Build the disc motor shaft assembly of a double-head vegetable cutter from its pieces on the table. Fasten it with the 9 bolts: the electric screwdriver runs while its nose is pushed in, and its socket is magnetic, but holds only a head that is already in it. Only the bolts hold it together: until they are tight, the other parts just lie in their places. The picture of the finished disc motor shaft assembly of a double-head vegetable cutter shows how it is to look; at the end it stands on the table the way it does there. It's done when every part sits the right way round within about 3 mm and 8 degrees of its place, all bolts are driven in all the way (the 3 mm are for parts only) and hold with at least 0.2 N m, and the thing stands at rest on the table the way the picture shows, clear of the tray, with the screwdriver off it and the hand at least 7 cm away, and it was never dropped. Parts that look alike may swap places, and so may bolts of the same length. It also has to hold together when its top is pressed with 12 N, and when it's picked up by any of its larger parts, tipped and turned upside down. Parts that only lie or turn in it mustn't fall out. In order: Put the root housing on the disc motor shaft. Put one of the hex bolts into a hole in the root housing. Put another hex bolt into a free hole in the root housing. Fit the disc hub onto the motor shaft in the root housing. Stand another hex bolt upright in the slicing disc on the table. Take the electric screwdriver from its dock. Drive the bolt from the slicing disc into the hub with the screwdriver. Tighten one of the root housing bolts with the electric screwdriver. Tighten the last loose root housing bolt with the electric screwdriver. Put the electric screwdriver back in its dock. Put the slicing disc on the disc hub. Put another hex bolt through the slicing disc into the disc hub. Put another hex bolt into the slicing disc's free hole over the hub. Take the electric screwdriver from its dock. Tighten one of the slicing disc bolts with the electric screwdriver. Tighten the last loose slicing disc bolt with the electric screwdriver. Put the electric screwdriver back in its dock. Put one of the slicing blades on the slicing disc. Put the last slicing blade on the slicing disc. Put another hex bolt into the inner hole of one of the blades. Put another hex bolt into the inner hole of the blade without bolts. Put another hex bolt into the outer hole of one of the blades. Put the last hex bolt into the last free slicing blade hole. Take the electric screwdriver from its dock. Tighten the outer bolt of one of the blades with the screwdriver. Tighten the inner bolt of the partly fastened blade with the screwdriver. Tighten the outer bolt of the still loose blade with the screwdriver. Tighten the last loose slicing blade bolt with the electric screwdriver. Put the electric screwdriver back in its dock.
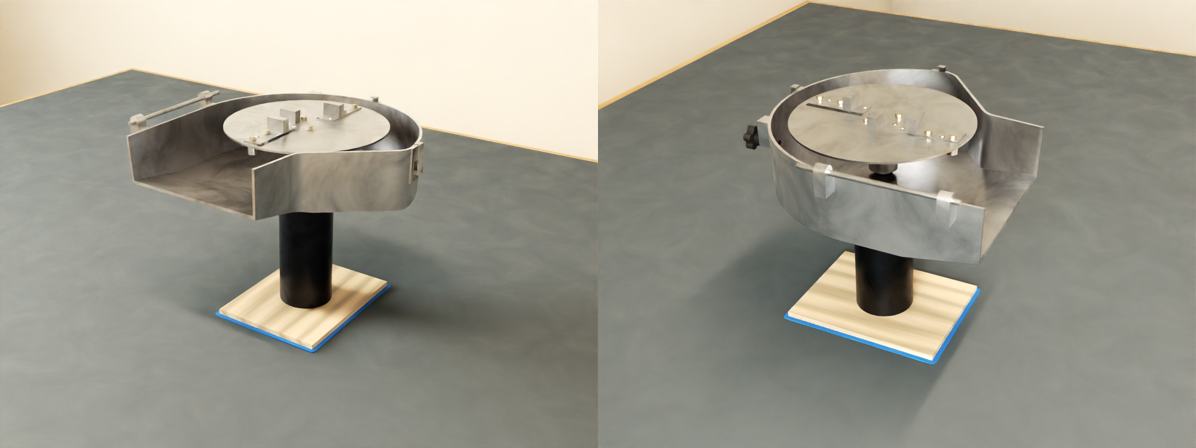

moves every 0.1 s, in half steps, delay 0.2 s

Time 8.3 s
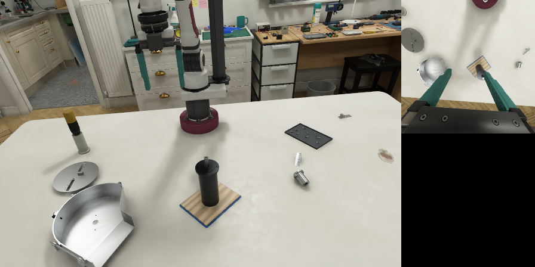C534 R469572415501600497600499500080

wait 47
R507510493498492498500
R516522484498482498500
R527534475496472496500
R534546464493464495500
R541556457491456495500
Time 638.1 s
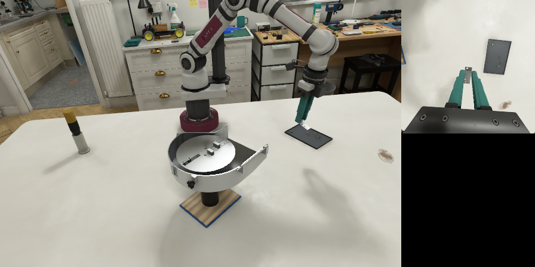C534 R568619436493599508584502554017

R417456441488538501500
R414458439488540501500
R412460440486540502500
R411462442486540500500
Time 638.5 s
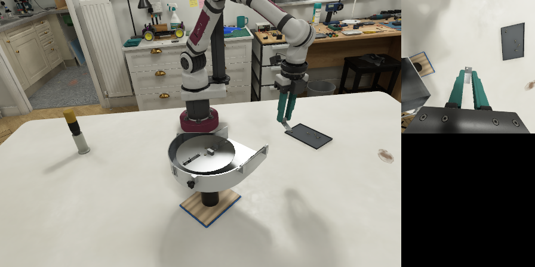C534 R550610424495600502596504526017

R409464442486542500500
R407470442486544500500
R407476440488544501500
R406480438488544501500
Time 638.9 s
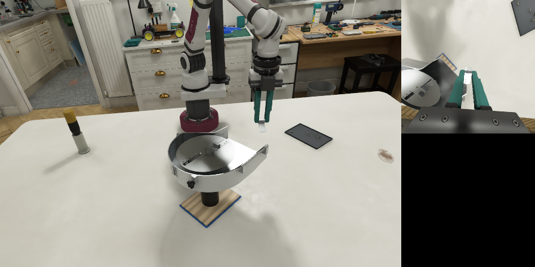C534 R531602411496600494600503495017

R405486441488544501500
R401490443490546501500
R399496445492548501500
R399502447494548501500
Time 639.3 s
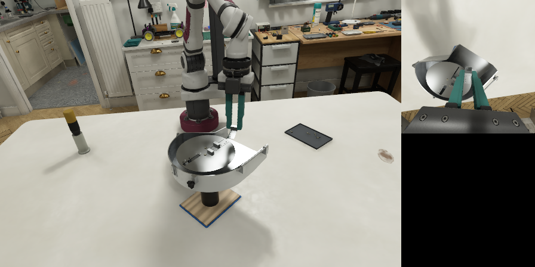C534 R511599398494599488592501462017

R412508450496544500500
R426514454496538500500
R452522469498524500500
R474526485498512500500
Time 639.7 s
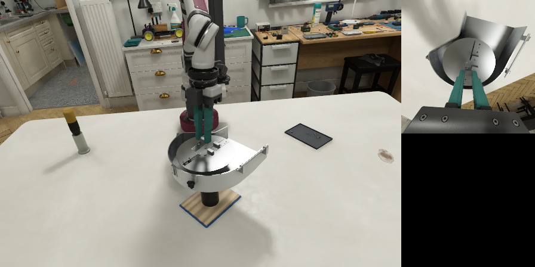C534 R492600387491599488574499433017

R489516495
hold
hold
hold
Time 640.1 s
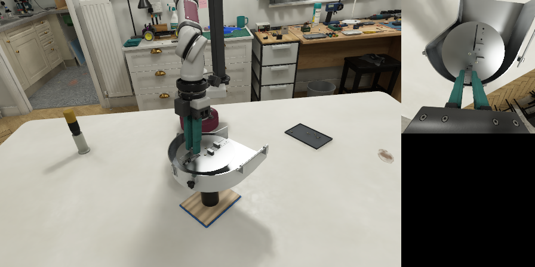C534 R487604384490599488568498427017

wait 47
R500504498
R500508498
R500510500
R500510500
R500510500
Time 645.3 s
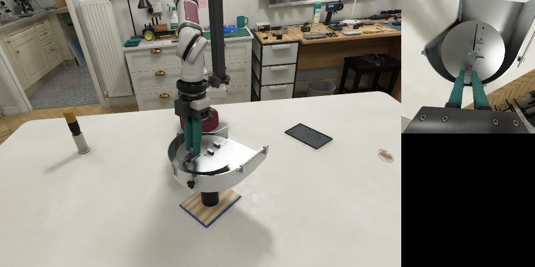C534 R487604384490599488568498427017

R500508500
R500506500
R500506500
hold
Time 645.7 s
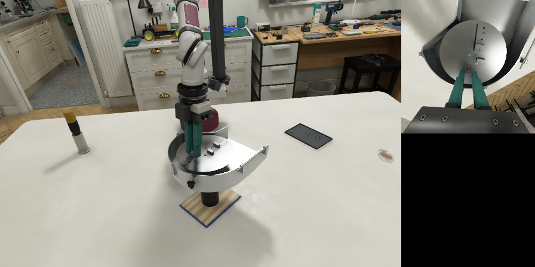C534 R487606384490599488568498427017

R502506500500498500500
R502506500500500500500
R502506502500502500500
R500508504500504498500
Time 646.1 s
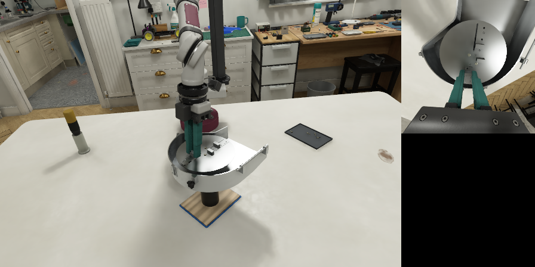C534 R487606384489599488569498427017

hold
R498508504502500500500
R498504500502496500500
hold
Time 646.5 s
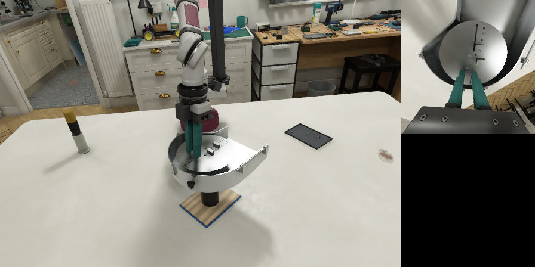C534 R487607384490599488567498426017

R498506498500496500500
R498506496500498500500
R498506496500504500500
R500504496
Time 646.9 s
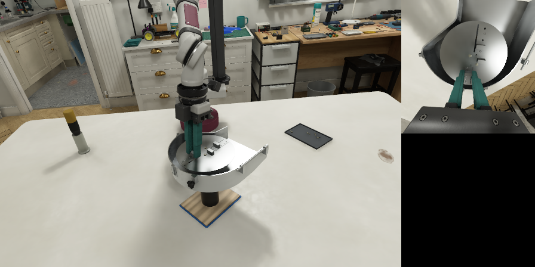C534 R487607384490599488569498428017

R502504496498498502500
R500504498
hold
R500506500500500498500
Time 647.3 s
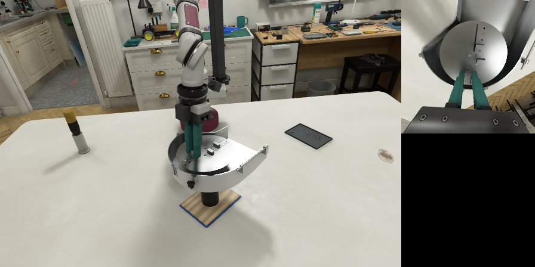C534 R487607384489599489568499427017

hold
R500506500500500500500
hold
hold
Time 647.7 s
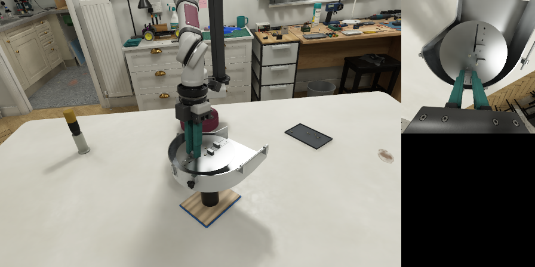C534 R487607384490599488568498427017

hold
hold
hold
hold
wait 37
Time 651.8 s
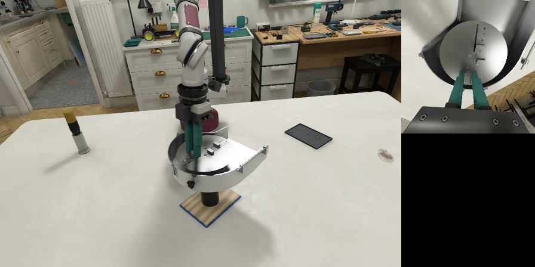C534 R487607384490599488568498427017

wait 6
R500504498
R500502498500500500515
R500502498500500500510
hold
hold
hold
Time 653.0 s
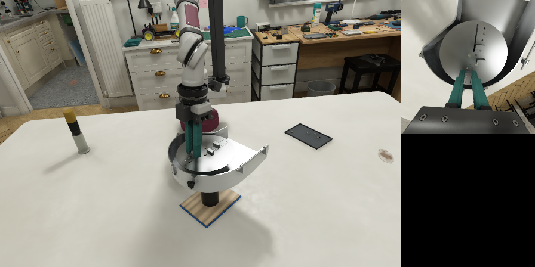C534 R487607384489599488568499427018

hold
hold
hold
hold
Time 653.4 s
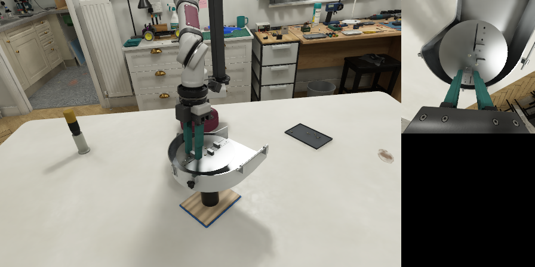C534 R487607384490599488568498427027

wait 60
R500492500500498500500
R502478500498494502500
R508470501494484505500
R523474503489468509500
R531480506485454512500
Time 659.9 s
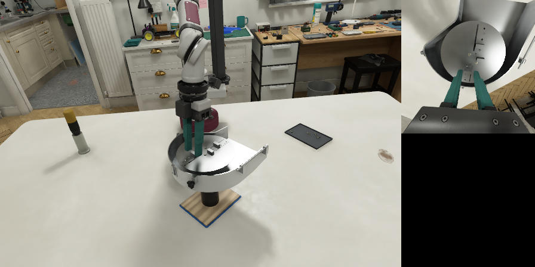C534 R487604384489598486571498429027

R535486506485446514500
R537490506486444516500
R537494506488442516500
R539496508487442514500
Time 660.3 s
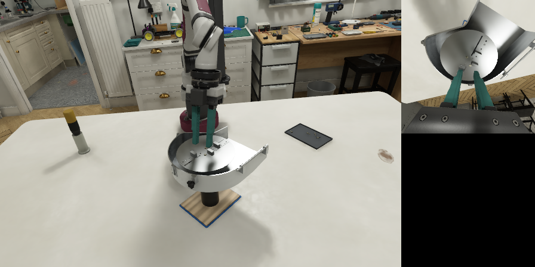C534 R493600385487595472591500459027

R542498511487442514500
R544500513488442516503
R544504513488440516500
R544506513488440516500
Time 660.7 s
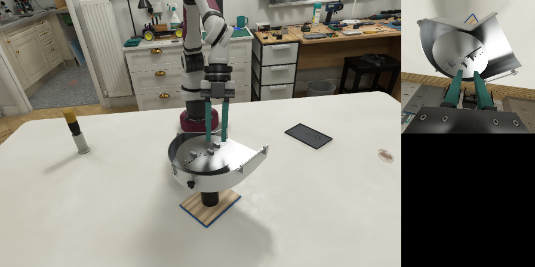C534 R501600387492590457599510502027

R542508517488442518495
R544508519488442518500
R545512523488442518500
R543514525488442516505
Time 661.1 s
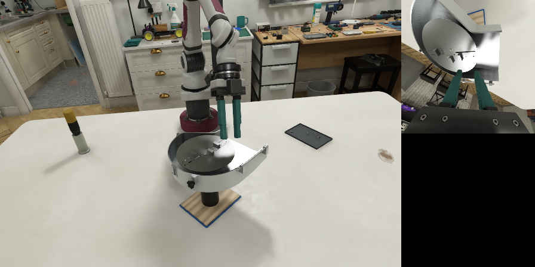C534 R510601390502585447587525543030

R545516525488442516500
R545518527488442518500
R546520529486444518500
R546520531486444518500
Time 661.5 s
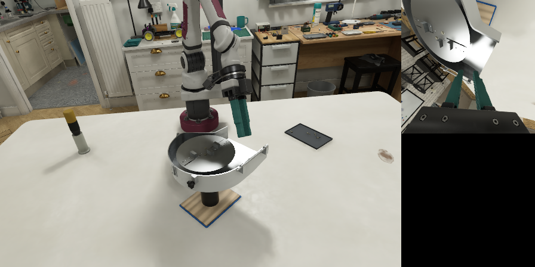C534 R519604395515580442556541572024

R548522533484442518503
R550524532484442518500
R550528534484444518500
R550530534482444518494
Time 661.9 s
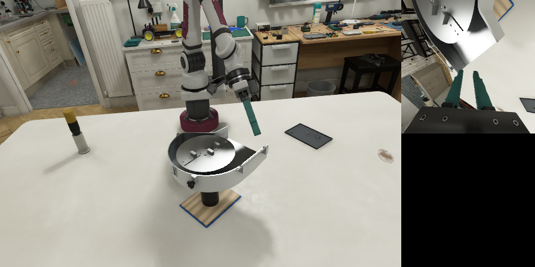C534 R529608400529577442514556582025

R548530533480444516500
R548528533480444516500
R548526533480444516500
R546526531478444515500
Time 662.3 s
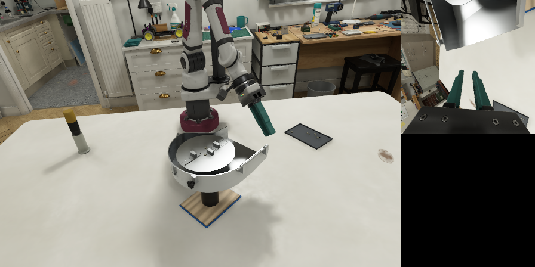C534 R539613406542574447472566570021

R546526531475444513500
R546528533475444513500
R546526531475444511500
R548526531473444509500
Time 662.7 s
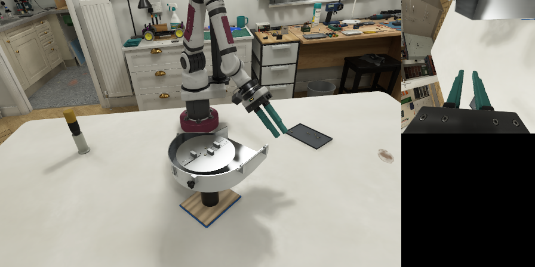C534 R550618412554570454440571538021

R550528530471444507500
R550528530471446507500
R550528532470446505500
R548528535470446503500
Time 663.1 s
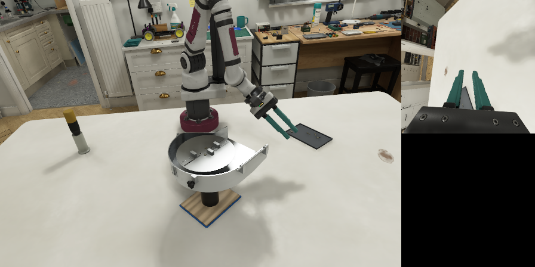C534 R562624419566566465428569494021

R549528539468446500500
R547528541468446498500
R545528541467448496500
R543528543465448494500
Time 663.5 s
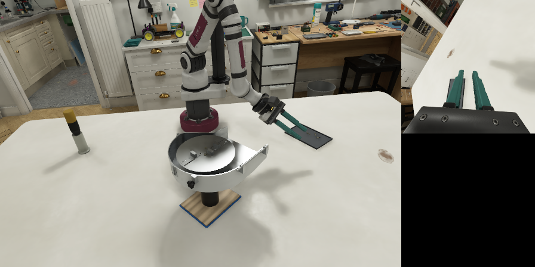C534 R574629428576561479438560450021

R543528543465448492500
R543530543467450490500
R543530543466450488500
R542530546464450484500
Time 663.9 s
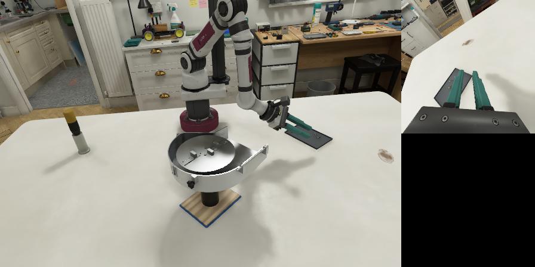C534 R584635438584554495467544417021

R539528544464452482500
R537530542466454482500
R536532536470460483500
R529530527474468485500
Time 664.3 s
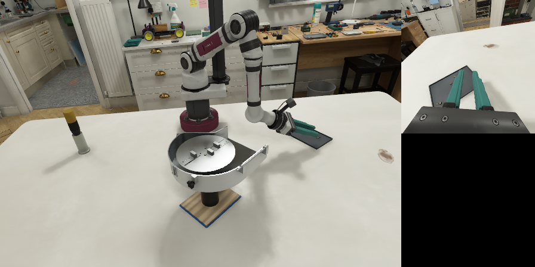C534 R593640448588546511500523403021

R520524520481476488500
R512516513489484493500
R505508506496494498500
hold
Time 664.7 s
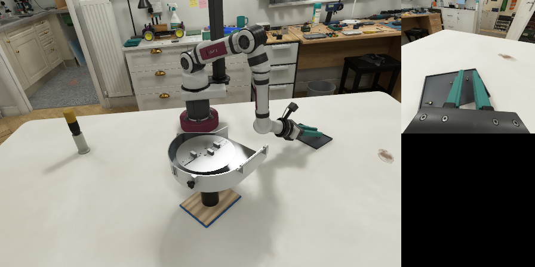C534 R599646456588539527528501404021

hold
R500500498
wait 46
R500502500500500500491
R500506498500496500500
R502512496500494500500
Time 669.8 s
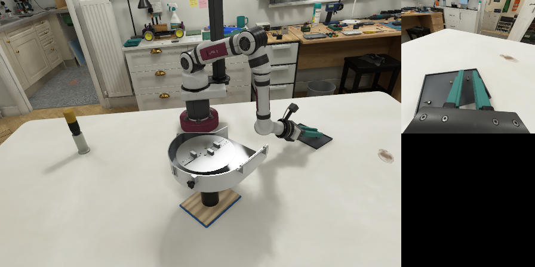C534 R599646456588540527529500404021

R502512498
R500510500
R500508500
R502508498
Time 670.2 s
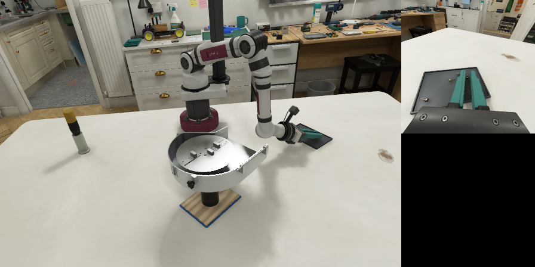C534 R600649456587539530532500405012

R500508498
R500506500
R500504500
R500502500500500500488
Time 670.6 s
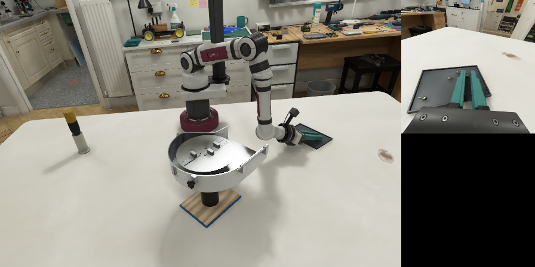C534 R600650456587539530532500405012

hold
hold
hold
hold
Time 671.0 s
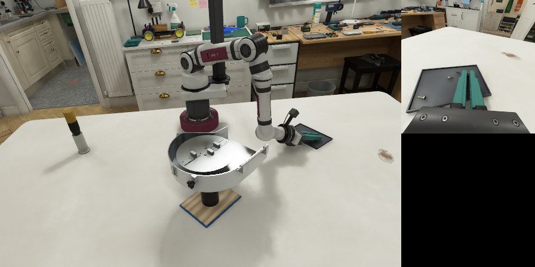C534 R600651456587539530532500405006

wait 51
R498496498502504502500
R493484495507508505500
R488478487515518510500
R481480478526528513500
R474480471534536516500
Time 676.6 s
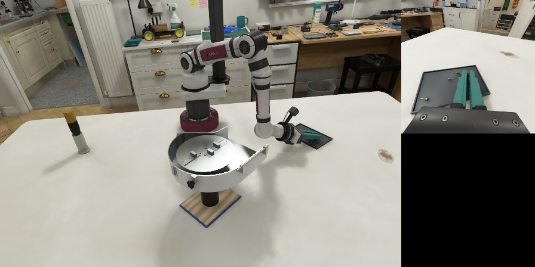C534 R599648455587541527527505404006

R472480467538540518500
R472480463538542518500
R471480459538544518500
R471478457538546516500
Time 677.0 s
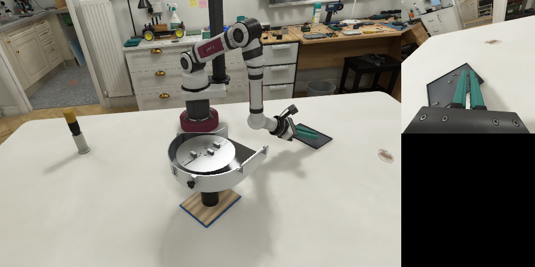C534 R593644447588546513498532405006

R469478457538548516500
R467478460538548514500
R467476460538548512500
R465478462535550510500
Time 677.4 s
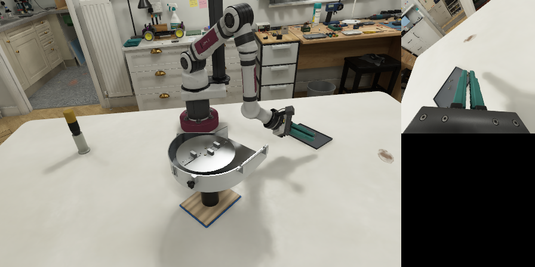C534 R586640437584555498462555425006

R463478462535550508500
R464478464535552506500
R462478466535552504500
R460476468534552502500
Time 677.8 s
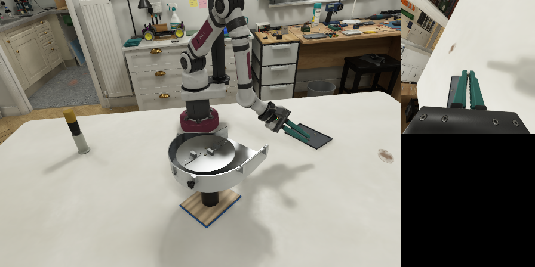C534 R577635428577562484437568462006

R460476470532552500500
R461476472532554498500
R461476472532554498500
R461478472530554497500
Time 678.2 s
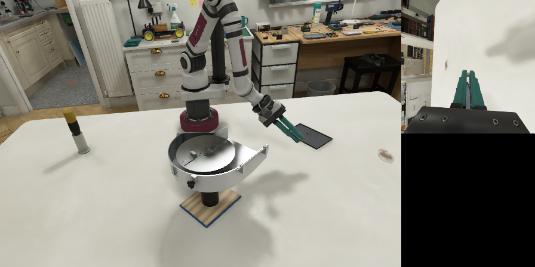C534 R568631421568568473431572507006

R461478472528556495500
R461476474527556493500
R461476474527556493500
R461476474525556493500
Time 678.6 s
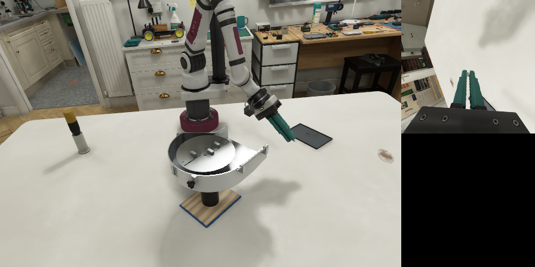C534 R558626416557573463446568550006

R461476474523556491500
R459476475523556489500
R459474475521558490500
R461474472521558490500
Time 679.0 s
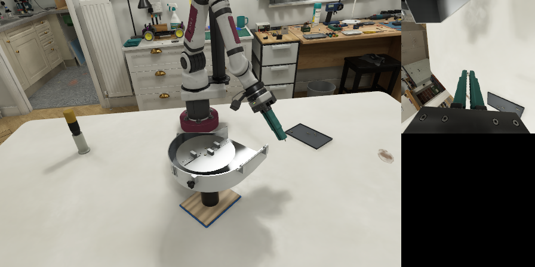C534 R548622412546577456478558579006

R460476470521558488500
R458476471519558488500
R459476473517558488500
R459474473515560488500
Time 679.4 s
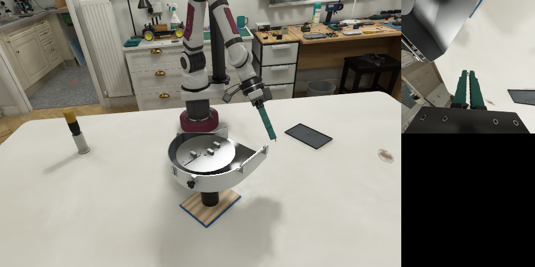C534 R540617407532581451521544587006

R459474473515560488500
R459476475515558488500
R459478477513558488500
R461478480511560489500
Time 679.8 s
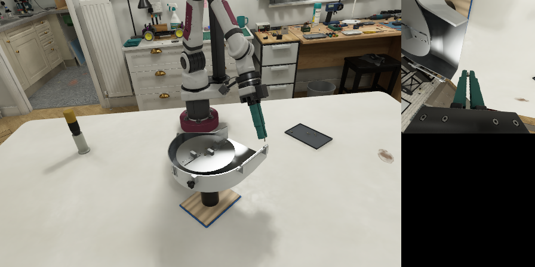C534 R531612403518585450561530573006

R462478482511560489500
R462482482511560489500
R464484486511560489500
R464484488511560491500
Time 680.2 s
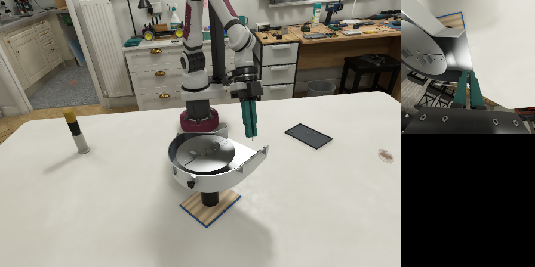C534 R523608399505588453590517541006

R465484490511560491500
R465486492511560489500
R465486492509560489500
R467486494509558491500
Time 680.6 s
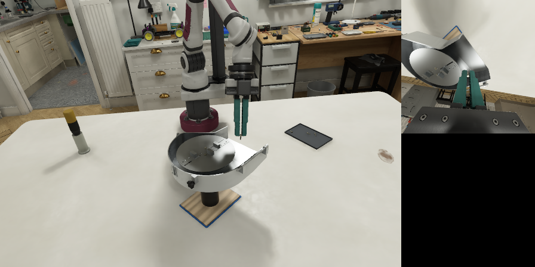C534 R516604398493592462600507497006

R469488494511558491500
R471490493511556491500
R471492491509550493500
R477502491506536495500
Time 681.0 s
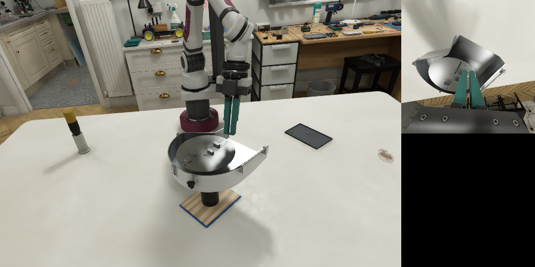C534 R509601396486596475589501454006

R487514495504522498500
R494514499502510500500
R498506500
R500502500
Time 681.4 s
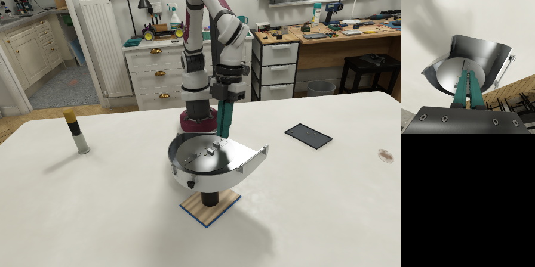C534 R506602395484597483575500434006

hold
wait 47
R500502500
R498506500500500498500
R498510502
